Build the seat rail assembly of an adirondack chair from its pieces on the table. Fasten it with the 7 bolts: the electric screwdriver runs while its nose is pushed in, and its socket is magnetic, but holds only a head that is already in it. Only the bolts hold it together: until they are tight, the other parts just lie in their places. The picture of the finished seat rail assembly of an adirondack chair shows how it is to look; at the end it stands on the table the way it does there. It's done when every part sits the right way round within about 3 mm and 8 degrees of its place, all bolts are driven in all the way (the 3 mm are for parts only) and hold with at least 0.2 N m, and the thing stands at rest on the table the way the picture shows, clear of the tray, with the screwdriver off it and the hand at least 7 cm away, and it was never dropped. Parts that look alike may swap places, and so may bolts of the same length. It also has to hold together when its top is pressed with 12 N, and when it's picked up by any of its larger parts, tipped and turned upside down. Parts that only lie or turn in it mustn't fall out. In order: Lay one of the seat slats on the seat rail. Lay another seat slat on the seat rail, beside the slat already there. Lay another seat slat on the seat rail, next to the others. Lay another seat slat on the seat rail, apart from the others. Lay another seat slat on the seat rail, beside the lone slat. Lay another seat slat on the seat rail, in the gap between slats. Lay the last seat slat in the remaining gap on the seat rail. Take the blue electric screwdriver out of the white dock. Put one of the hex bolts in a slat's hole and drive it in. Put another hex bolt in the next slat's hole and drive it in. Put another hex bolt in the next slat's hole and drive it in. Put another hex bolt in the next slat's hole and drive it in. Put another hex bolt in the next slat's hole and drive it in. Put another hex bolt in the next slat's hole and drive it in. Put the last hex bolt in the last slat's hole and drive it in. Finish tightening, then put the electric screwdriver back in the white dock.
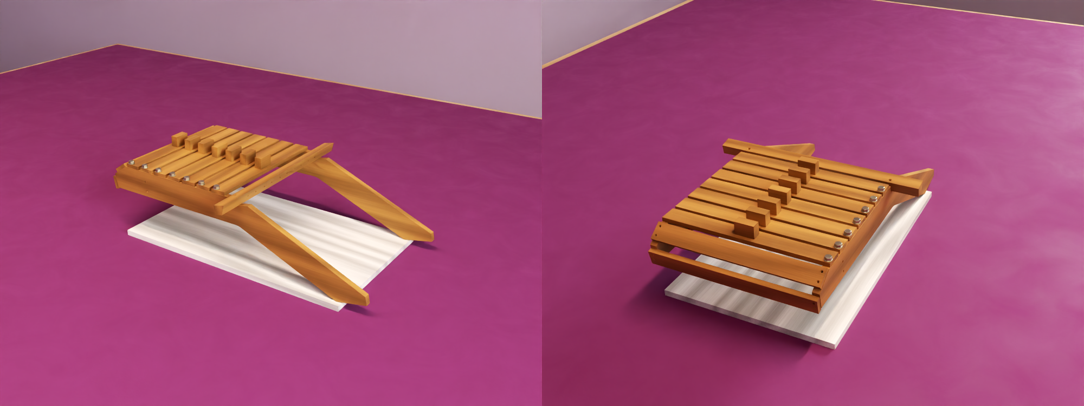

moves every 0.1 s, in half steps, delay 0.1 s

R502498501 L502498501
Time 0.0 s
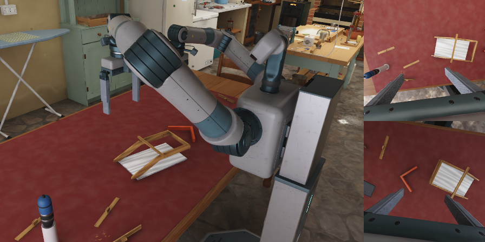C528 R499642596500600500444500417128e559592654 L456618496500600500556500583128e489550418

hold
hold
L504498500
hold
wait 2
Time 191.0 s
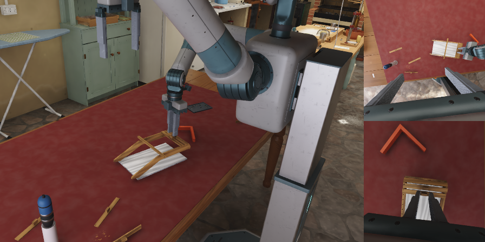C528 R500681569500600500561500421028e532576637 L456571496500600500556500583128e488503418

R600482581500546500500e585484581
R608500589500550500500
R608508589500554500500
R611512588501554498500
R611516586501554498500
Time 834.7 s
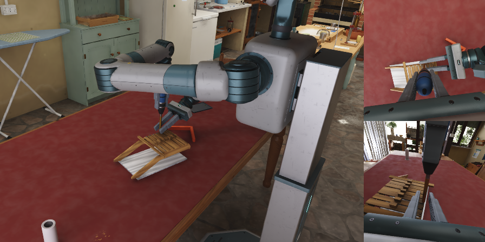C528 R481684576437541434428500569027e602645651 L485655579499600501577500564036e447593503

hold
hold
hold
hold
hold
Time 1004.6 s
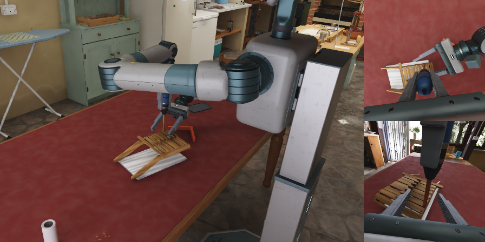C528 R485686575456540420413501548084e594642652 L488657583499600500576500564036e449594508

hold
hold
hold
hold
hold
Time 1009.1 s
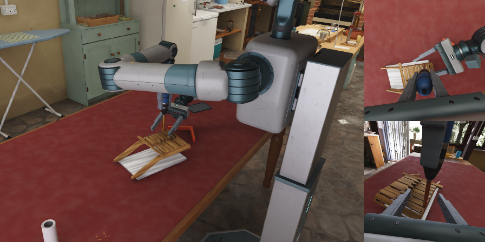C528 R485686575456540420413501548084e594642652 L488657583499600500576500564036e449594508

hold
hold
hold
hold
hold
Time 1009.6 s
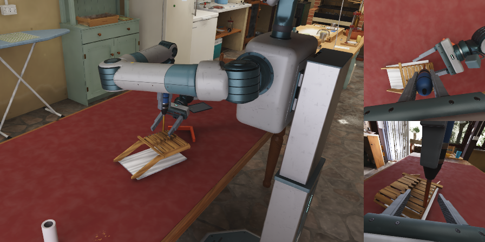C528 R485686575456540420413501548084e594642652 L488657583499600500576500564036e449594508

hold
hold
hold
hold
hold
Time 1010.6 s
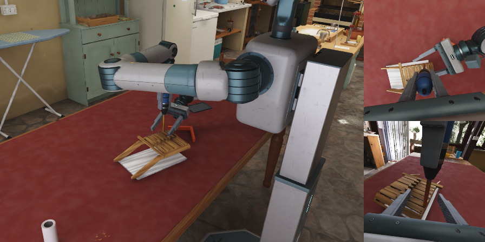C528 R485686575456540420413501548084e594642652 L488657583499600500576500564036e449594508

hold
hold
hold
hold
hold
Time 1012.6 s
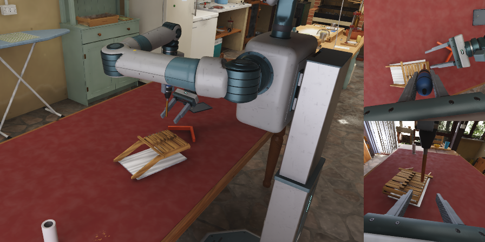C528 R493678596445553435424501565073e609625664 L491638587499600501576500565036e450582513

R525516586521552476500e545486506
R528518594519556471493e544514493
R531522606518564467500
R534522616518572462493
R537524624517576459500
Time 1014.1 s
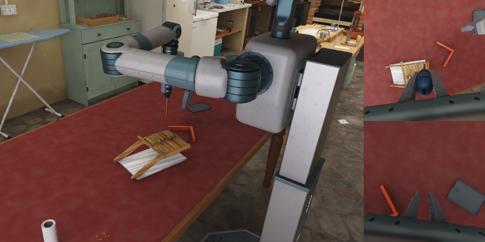C528 R515692663488599507555501583026e608618667 L491638587499600501576500565036e450581513

R541512589467572469494
R539512583466570473500
R536520576466566477495
R532530570468562482500
R525538558472552488500
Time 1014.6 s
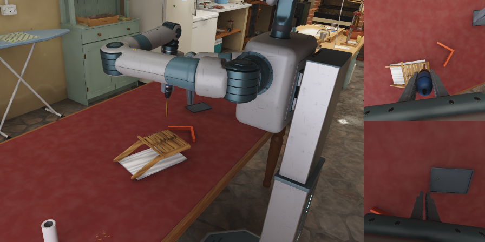C528 R523695682508598483589500546007e598618666 L491638587499600501576500565036e450581513

R519542543482536492500
R512536522491520496500
R507522509
hold
hold
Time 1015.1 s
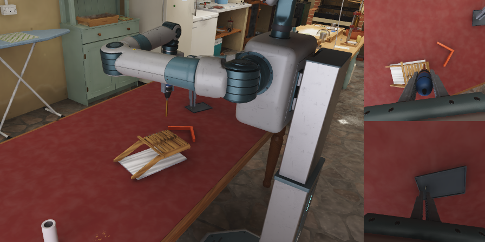C528 R526703690508594467598500522007e589620663 L491638587499600501576500565036e450581513

hold
hold
R501498498
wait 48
R502498496500502500500
R502506496500504500500
R502516496500508500500
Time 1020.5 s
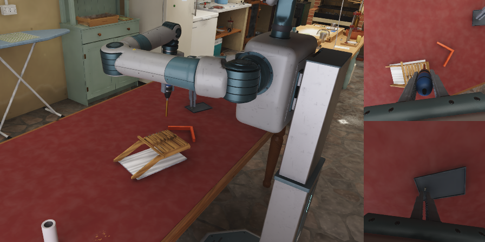C528 R527703691508594468598499522007e589620663 L491638587499600501576500565036e450581513

R502522496500508500500
R500522494
R499516493
hold
R500504496
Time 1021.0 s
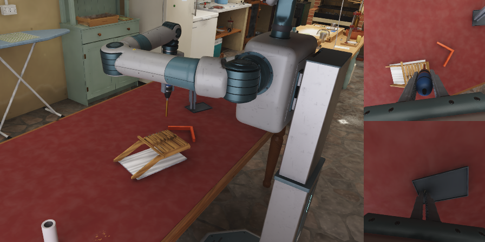C528 R527707690506594467598499517007e589622662 L491638587499600501576500565036e450581513

R500504496502500501503
R500504496500500500503
R500504496500500500497
hold
R502504496500500500495
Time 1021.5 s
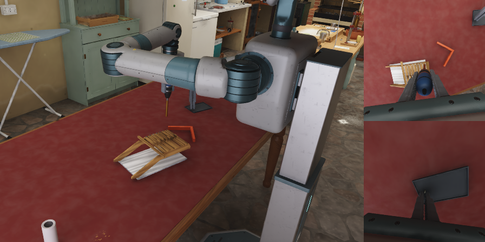C528 R526707690506594468599499517004e588622662 L491638587499600501576500565036e450581513

hold
hold
hold
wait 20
R502500494502498501500
R501482492504496502500
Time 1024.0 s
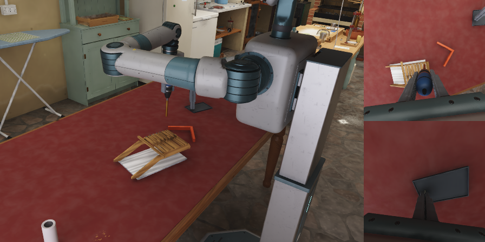C528 R526707690506594467599500517002e588622662 L491638587499600501576500565036e450581513

R501458483506490502500
R492440466516474504500
R487436449527458509500 L502494496
R480446433535442515500
R475458425538434518500
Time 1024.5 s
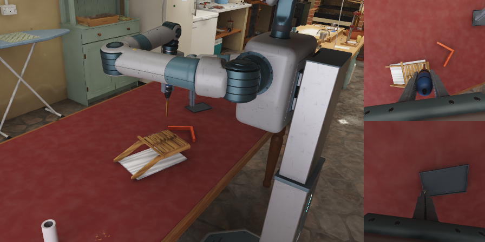C528 R525699685507598479594500533002e596619665 L491638587499600501576500565036e450581513

R471468419537428524500
R469478413538424529500 L501496498
R467480408535424534500
R462482404532424537500
R459480402526424541500
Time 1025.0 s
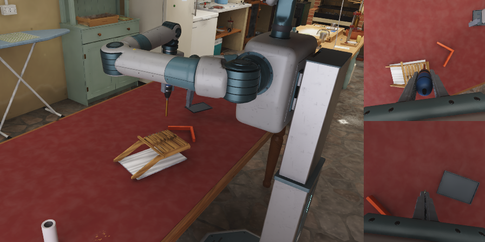C528 R519694669492599508566499575002e608618667 L491638587499600501576500565036e450581513

R459478401521424543500
R459478396517424548500 L499496497
R461478392512424548500e560500497
R460476388507424551500
R461474386503422551500
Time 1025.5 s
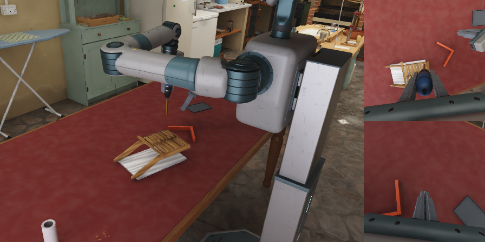C528 R510690649456590508517500598002e620619667 L491638587499600501576500565036e450581513

R464474385495422552500
R466472384490422550500
R472474395488432545500e502478510
R477478415486444538500
R482482429485456531500
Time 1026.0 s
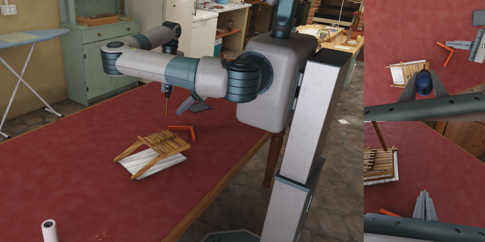C528 R503686626433570474464501593002e627618666 L491638587499600501576500565036e450581513

R482484438487460525500
R482484438486462522500e478528491 L502496496500494500500
R483482437484460522500e482562475 L502496496500486500500
R487480434482458523500e486588462 L500498496500478500500
R484478424479456524500 L499498497500472500500
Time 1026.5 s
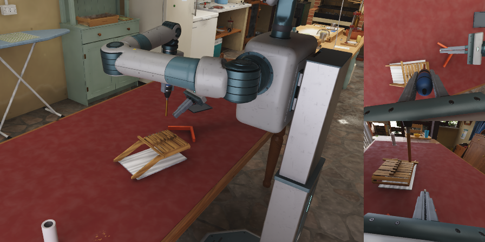C528 R499683613434555448439502579002e623619667 L491638587499600501573500568036e450581513

R482476408476450527500 L499496497500468500500
R478474397475450524500 L497496497500470500500
R474476396476454520500 L499496497
R472482406480466516500
R474488422487478510500
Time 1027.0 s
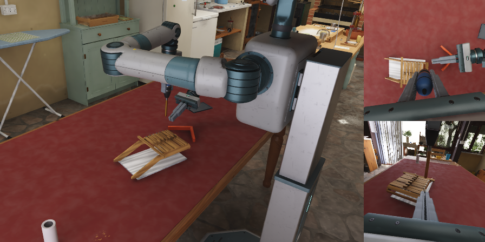C528 R495679595449534421416501554002e614637658 L490638587499600501560500580036e450581513

R479494441
R488496467
hold
R499498493
hold
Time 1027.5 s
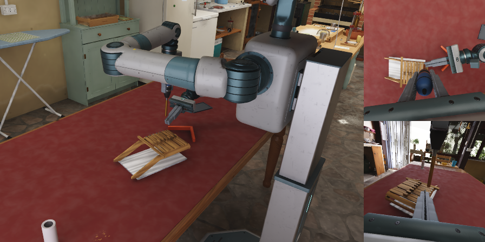C528 R492678586454529416412501548002e606642653 L490638587499600501559500580036e450581513

hold
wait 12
L502498496
L504504491500496500500
L508512486500492500500
L508516486
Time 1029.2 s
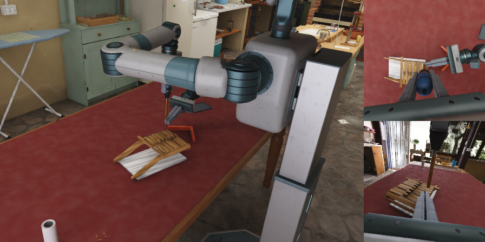C528 R492678586454529416412501548002e605642653 L491638587499600501559500581036e450581513

L506516490
R501496498
L503506497
L503500499
L504500500
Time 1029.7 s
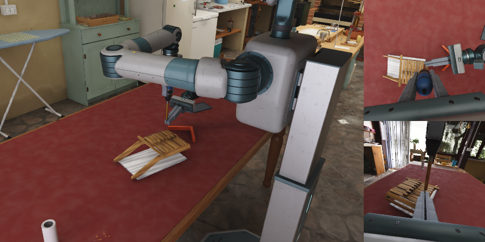C528 R492678586454529416412501548002e605642653 L491641586499600501556500583036e450584512

R501496498503500499500
R503496499506500496500 L504500500
R504498502516500492500 L503498499500504500500
R504498502523500486500 L501496498500508500500
R503498503528500486500 L499494497502520501500
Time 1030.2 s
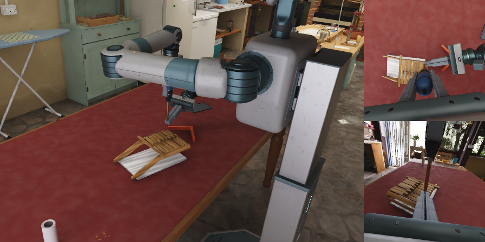C528 R492678586455535418413501548002e605640655 L492642586499600500557500582036e450584513

R503498503528500486500 L499494497502526501500
R503498503519500491500 L500496496502508501500
L500496496500480500500
L500496496500458500500
L500496496500454500500
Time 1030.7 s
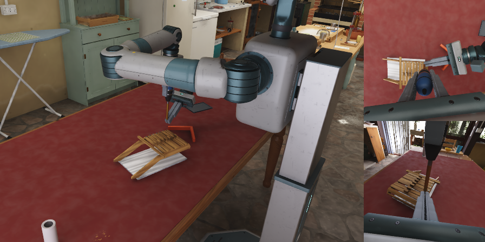C528 R492678587458550424413500549002e601631660 L492642586499600501560499580036e450584513

L500496496499476502500
L500496496499504502500
L500496496499520502500
L499498497499520502500
hold
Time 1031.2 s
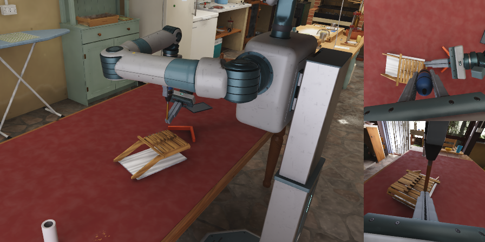C528 R492678587458550424413500549002e601631660 L492642586499600502553499585036e450585512

hold
L502496496499502502500
hold
hold
hold
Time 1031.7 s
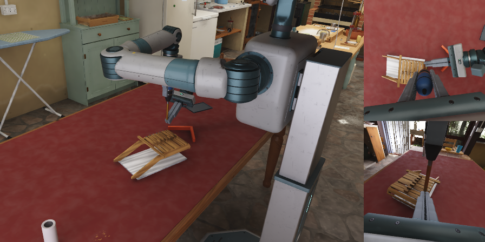C528 R492678587458550424413500549002e601631660 L492642586499600501556499583036e450585513

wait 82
R502500496501500498525
hold
hold
R499498497
R500498496
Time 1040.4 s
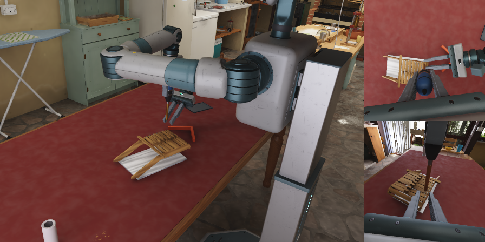C528 R492678587458550424413501549027e601631660 L492642586499600501556500583036e450584513

R496506490496500505500
R493514482491500507500 L502498496500502500500
R491522475486500507500 L502510496500510500500
R491528475486500507500 L502524494500520500500
R493528480 L502534494500528500500
R496526488494500504500 L504538495500532500500
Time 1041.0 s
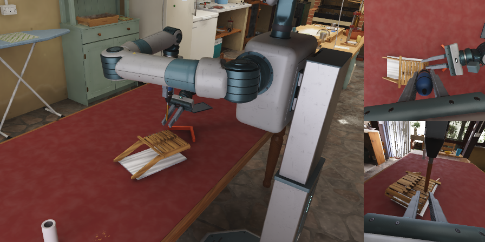C528 R491681584457544421412501548027e601636657 L492644586499600501560500580036e450585513

R499516493 L502536496500532500500
L502532496500530500500e500516496
L499520497
hold
hold
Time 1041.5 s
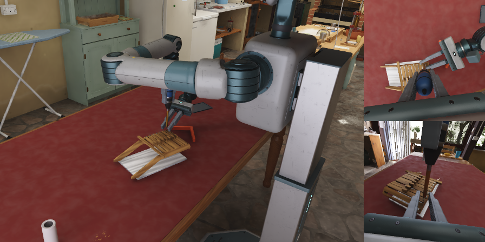C528 R490685583456541420412501548027e601640654 L492651586499600501575500566036e450589512

hold
L502496496
hold
R501498498
hold
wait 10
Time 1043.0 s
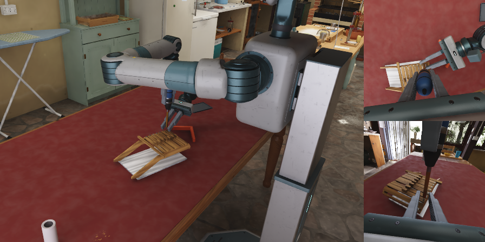C528 R490685583456541420412501548027e601640654 L492652586499600501576500565036e450590512

hold
hold
hold
hold
hold
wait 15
